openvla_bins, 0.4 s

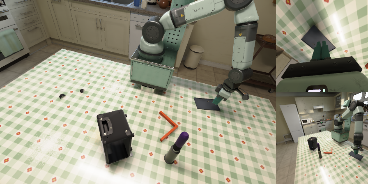R 468 57 821, -7 63 78, -59 60 -54, 6. Camera 651, 9 -71 -70

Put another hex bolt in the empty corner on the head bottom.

82 127 74 154 154 125 0
